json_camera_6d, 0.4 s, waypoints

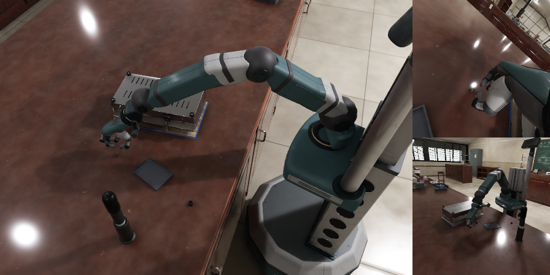R -304 36 1162, -1 73 69, -99 -11 11, 6, tips 18 32 107, 18 62 108, 6 43 74. Base. Camera 944, -1 -63 -78
{"arm": {"position": [-0.304, 0.036, 1.162], "rotation": [-0.158, 0.676, -0.720, -0.987, -0.114, 0.110], "gripper": 0.006, "thumb": [0.018, 0.032, 0.107], "index": [0.018, 0.062, 0.108], "middle": [0.006, 0.043, 0.074]}, "base": [0.000, 0.000, 0.000]}

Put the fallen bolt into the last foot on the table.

{"arm": {"position": [-0.306, 0.044, 1.162], "rotation": [-0.141, 0.681, -0.719, -0.990, -0.101, 0.099], "gripper": 0.004, "thumb": [0.018, 0.032, 0.106], "index": [0.018, 0.061, 0.108], "middle": [0.006, 0.043, 0.074]}, "base": [0.000, 0.000, 0.000]}
